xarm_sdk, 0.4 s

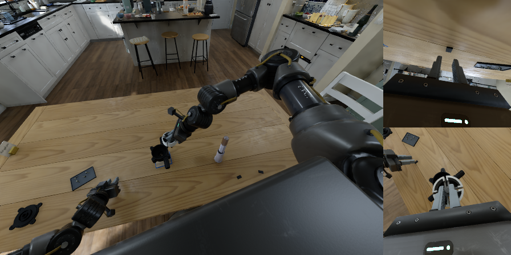R 480 -49 985, 34 54 -77, 85 -53 0, 12. L 446 284 800, 74 -7 -67, 9 100 0, 26. Base. Camera 121 -26 1483, 59 -22 -78, -35 -94 0
right.set_servo_cartesian([479.9, -49.2, 984.9, 179.7, -40.0, 58.3])
right.set_gripper_position(89)
left.set_servo_cartesian([445.6, 284.0, 799.7, -179.9, 48.2, 175.1])
left.set_gripper_position(203)
base.move(0.0, 0.0, 0.0)

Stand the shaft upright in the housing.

right.set_servo_cartesian([485.0, -13.7, 985.0, 179.5, -40.1, 58.5])
right.set_gripper_position(0)
